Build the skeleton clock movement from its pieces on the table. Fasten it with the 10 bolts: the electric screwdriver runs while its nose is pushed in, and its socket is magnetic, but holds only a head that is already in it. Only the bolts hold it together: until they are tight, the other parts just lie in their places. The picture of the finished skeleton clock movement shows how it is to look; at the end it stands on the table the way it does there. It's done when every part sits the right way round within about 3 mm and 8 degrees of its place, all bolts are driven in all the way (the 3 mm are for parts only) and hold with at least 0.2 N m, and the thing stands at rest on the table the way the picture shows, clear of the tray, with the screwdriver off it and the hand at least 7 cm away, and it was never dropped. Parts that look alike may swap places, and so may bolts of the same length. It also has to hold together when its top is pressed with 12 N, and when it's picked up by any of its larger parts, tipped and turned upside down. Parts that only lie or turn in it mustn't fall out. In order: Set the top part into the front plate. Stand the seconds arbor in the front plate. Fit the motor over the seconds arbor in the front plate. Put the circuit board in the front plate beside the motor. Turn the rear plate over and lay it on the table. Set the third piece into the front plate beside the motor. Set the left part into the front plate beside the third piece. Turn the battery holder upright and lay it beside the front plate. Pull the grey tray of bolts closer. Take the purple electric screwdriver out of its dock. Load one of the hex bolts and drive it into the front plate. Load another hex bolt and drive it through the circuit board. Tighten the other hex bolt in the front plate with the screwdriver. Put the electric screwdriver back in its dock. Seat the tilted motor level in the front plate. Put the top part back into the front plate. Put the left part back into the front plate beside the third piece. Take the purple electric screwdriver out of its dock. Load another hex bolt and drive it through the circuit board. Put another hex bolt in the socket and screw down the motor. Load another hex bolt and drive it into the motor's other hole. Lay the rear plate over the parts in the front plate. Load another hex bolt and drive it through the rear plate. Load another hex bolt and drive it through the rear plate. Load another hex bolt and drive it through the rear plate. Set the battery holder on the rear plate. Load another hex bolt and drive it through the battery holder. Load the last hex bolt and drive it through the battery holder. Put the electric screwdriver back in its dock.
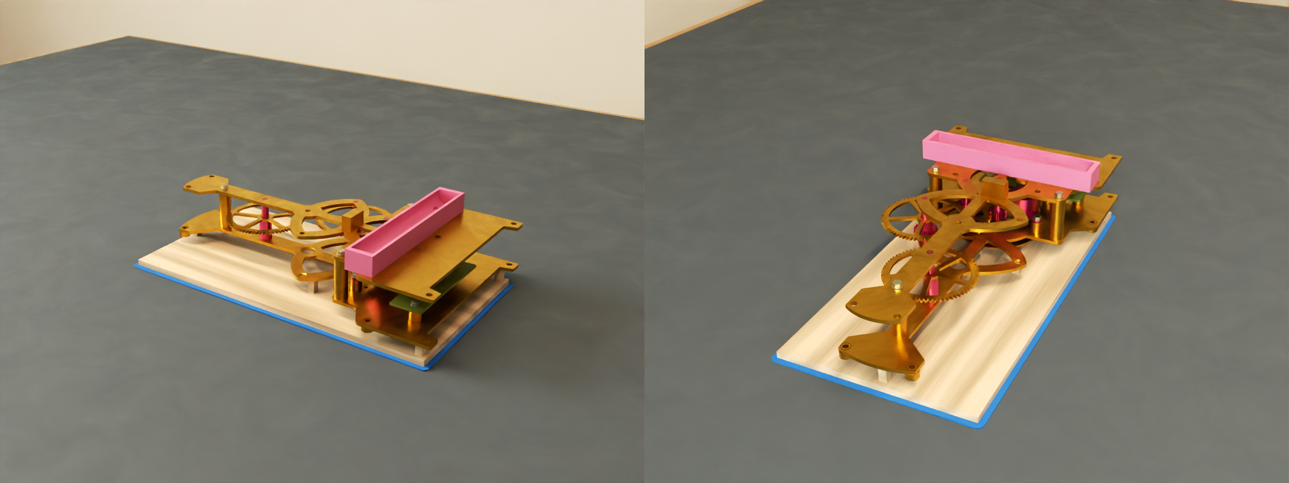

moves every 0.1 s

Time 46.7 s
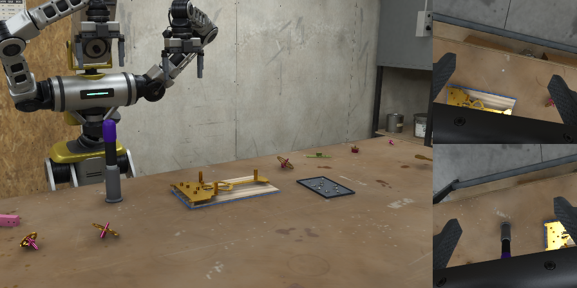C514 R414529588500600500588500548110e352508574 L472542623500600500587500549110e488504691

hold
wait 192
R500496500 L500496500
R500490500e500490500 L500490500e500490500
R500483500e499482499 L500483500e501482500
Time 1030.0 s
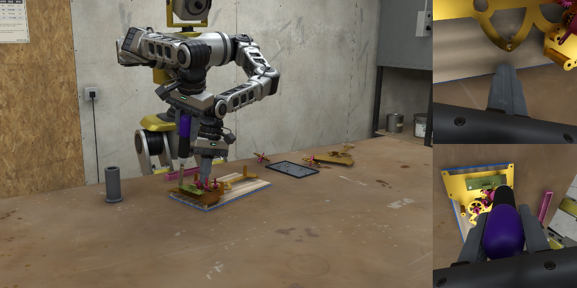C514 R481568526488595529418474551034e446513569 L490611559485598484414479454000e541545625

hold
hold
hold
hold
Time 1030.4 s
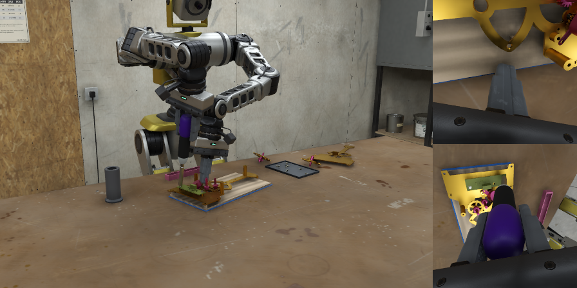C514 R481568526488595529418474551034e446513569 L490611559485598484414479454000e541545625

hold
hold
hold
hold
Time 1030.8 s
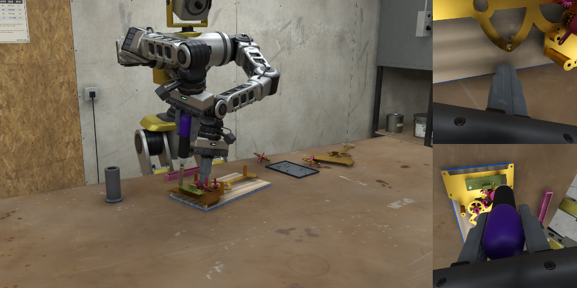C514 R481568526488595529418474551034e446513569 L490611559485598484414479454000e541545625

hold
hold
hold
hold
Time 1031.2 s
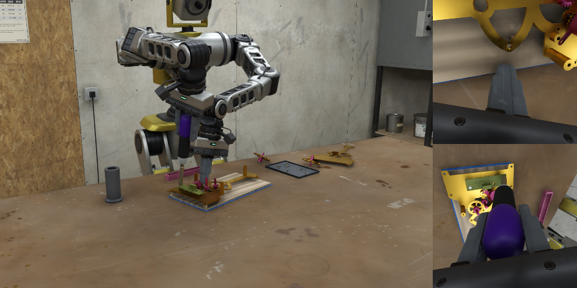C514 R481568526488595529418474551034e446513569 L490611559485598484414479454000e541545625

hold
hold
hold
hold
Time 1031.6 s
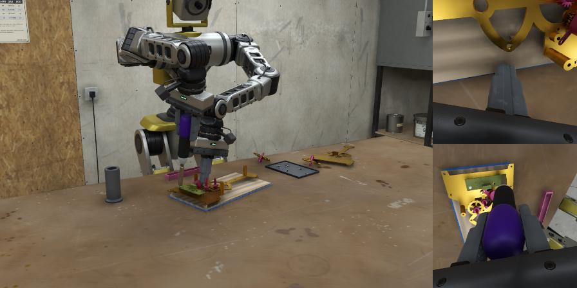C514 R481568526488595529418474551034e446513569 L490611559485598484414479454000e541545625

hold
hold
hold
hold
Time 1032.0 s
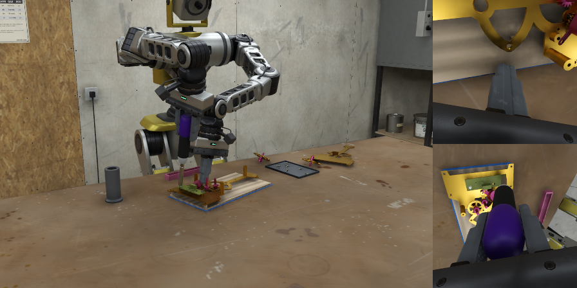C514 R481568526488595529418474551034e446513569 L490611559485598484414479454000e541545625

hold
hold
hold
hold
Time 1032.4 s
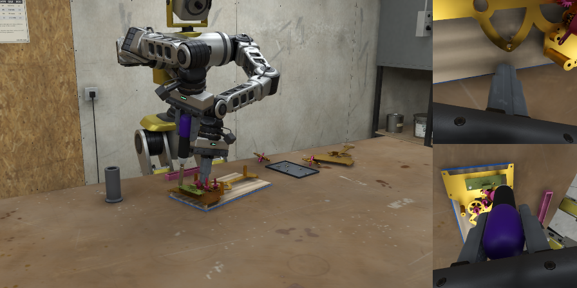C514 R481568526488595529418474551034e446513569 L490611559485598484414479454000e541545625

hold
hold
hold
hold
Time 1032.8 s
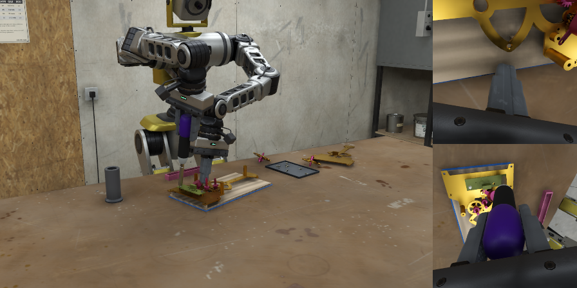C514 R481568526488595529418474551034e446513569 L490611559485598484414479454000e541545625

hold
hold
hold
hold
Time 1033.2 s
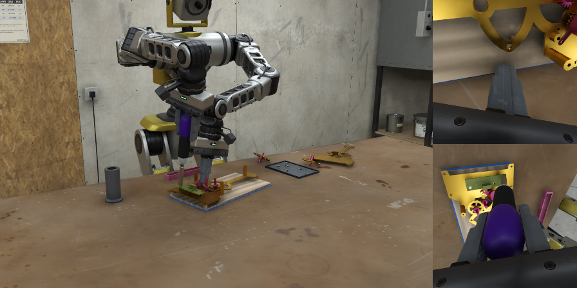C514 R481568526488595529418474551034e446513569 L490611559485598484414479454000e541545625

hold
hold
hold
hold
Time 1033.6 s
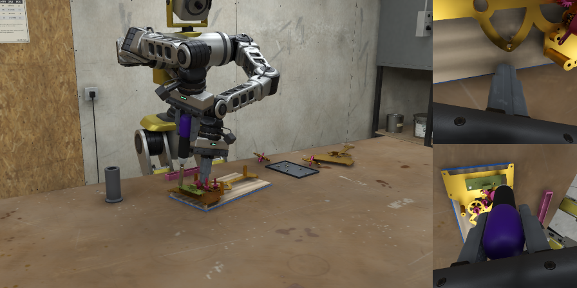C514 R481568526488595529418474551034e446513569 L490611559485598484414479454000e541545625

hold
hold
hold
hold
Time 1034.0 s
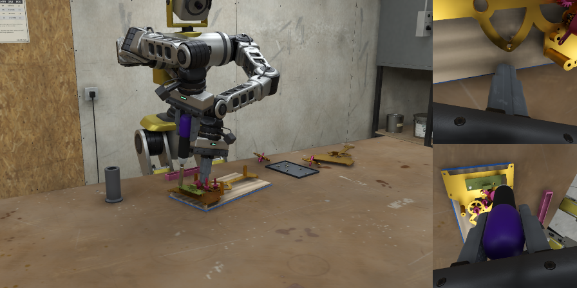C514 R481568526488595529418474551034e446513569 L490611559485598484414479454000e541545625

hold
hold
hold
hold
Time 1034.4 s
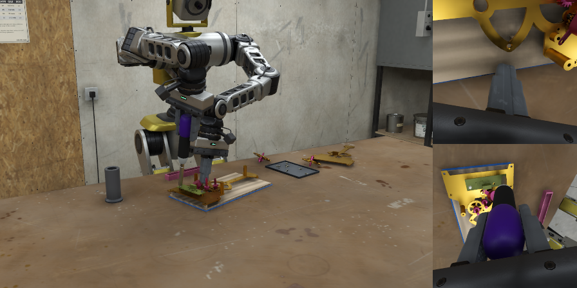C514 R481568526488595529418474551034e446513569 L490611559485598484414479454000e541545625

hold
hold
hold
hold
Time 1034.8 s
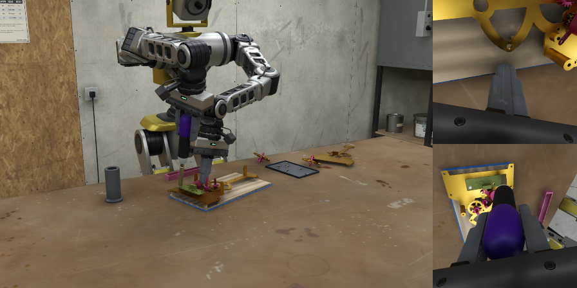C514 R481568526488595529418474551034e446513569 L490611559485598484414479454000e541545625

hold
hold
hold
hold
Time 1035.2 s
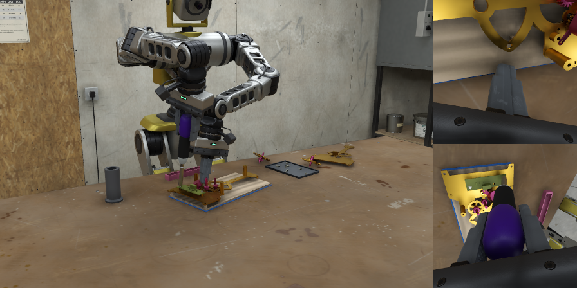C514 R481568526488595529418474551034e446513569 L490611559485598484414479454000e541545625

hold
hold
hold
R501500498
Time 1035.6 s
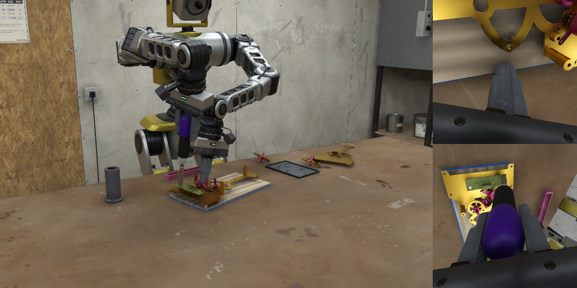C514 R481568526488595529418474551034e446513569 L490611559485598484414479454000e541545625

R501499498
R501499498
hold
R500499497
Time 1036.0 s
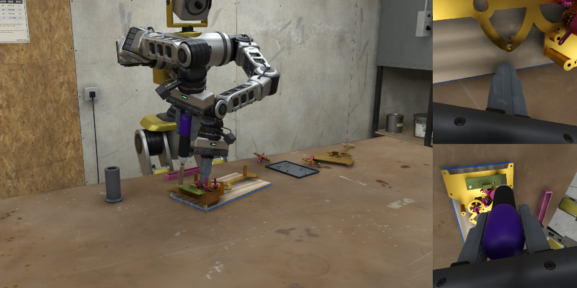C514 R481567526488595529418474551034e447513569 L490611559485598484414479454000e541545625

R500499497
R500499498
R501499499
R500499498
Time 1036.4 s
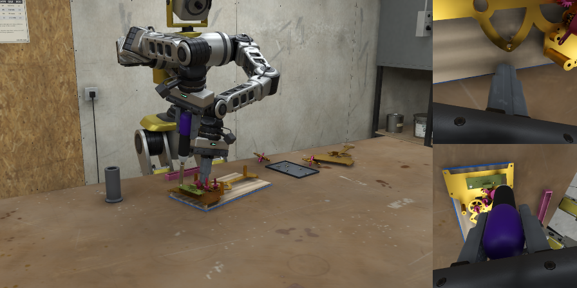C514 R481567526488595529418474551034e447512569 L490611559485598484414479454000e541545625

R500499498
hold
hold
hold
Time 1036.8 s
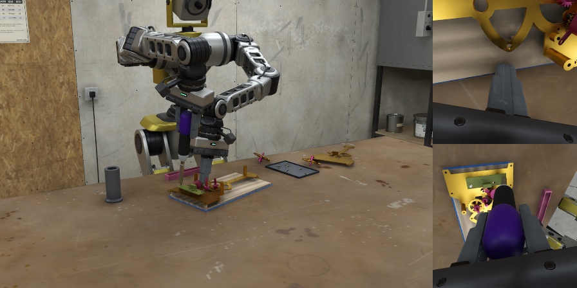C514 R481566526488595529418474551034e447512569 L490611559485598484414479454000e541545625

hold
hold
hold
hold
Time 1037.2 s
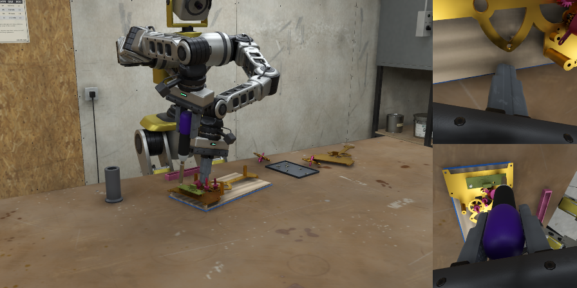C514 R481566526488595529418474551034e447512569 L490611559485598484414479454000e541545625

hold
hold
hold
hold
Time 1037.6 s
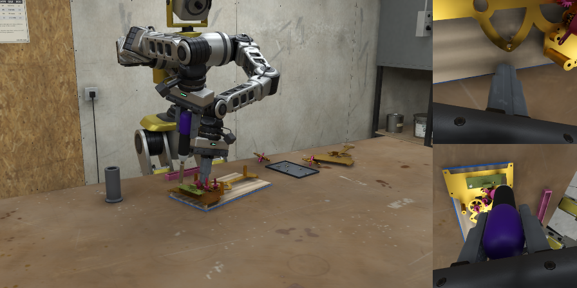C514 R481566526488595529418474551034e447512569 L490611559485598484414479454000e541545625

hold
hold
hold
hold
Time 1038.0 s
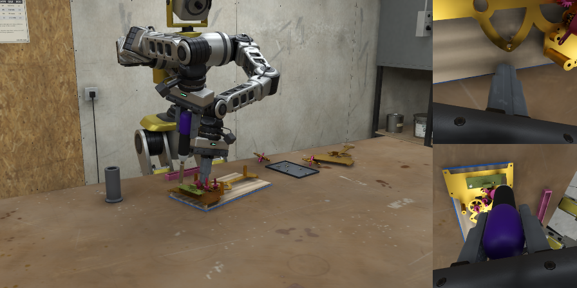C514 R481566526488595529418474551034e447512569 L490611559485598484414479454000e541545625

hold
hold
hold
hold
hold
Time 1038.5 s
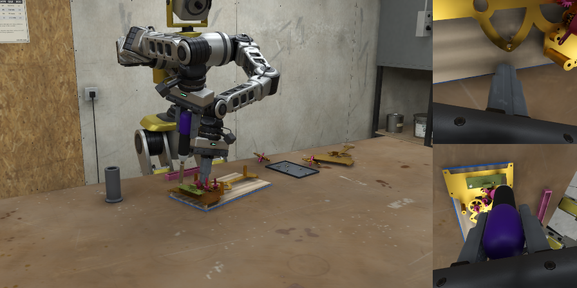C514 R481566526488595529418474551034e447512569 L490611559485598484414479454000e541545625

hold
hold
hold
hold
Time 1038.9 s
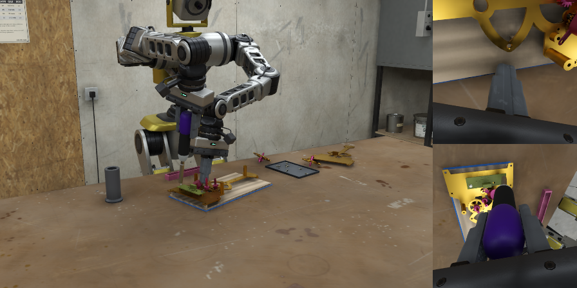C514 R481566526488595529418474551034e447512569 L490611559485598484414479454000e541545625

hold
hold
hold
hold
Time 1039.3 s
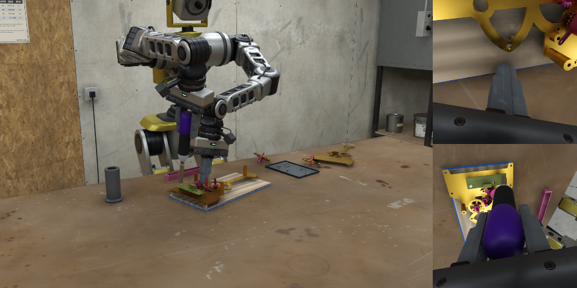C514 R481566526488595529418474551034e447512569 L490611559485598484414479454000e541545625

hold
hold
hold
hold
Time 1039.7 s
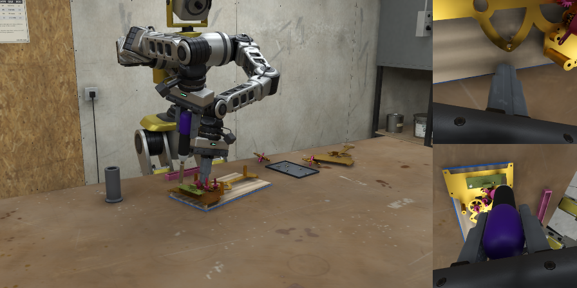C514 R481566526488595529418474551034e447512569 L490611559485598484414479454000e541545625

hold
hold
hold
hold
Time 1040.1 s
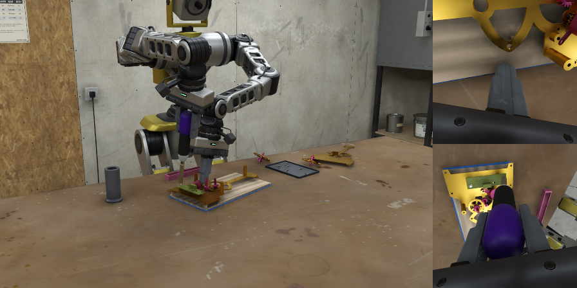C514 R481566526488595529418474551034e447512569 L490611559485598484414479454000e541545625

hold
hold
hold
hold
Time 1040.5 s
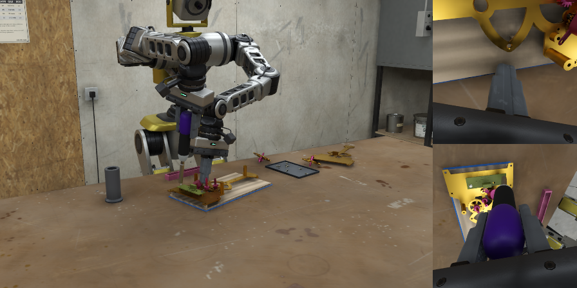C514 R481566526488595529418474551034e447512569 L490611559485598484414479454000e541545625

hold
hold
hold
hold
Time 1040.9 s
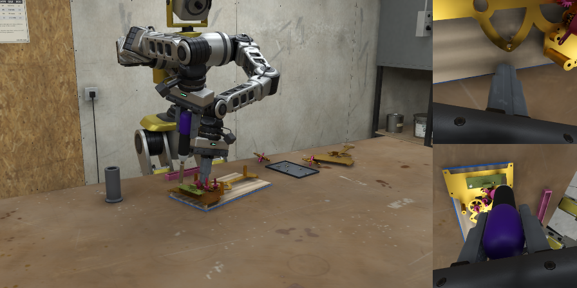C514 R481566526488595529418474551034e447512569 L490611559485598484414479454000e541545625

hold
hold
hold
hold
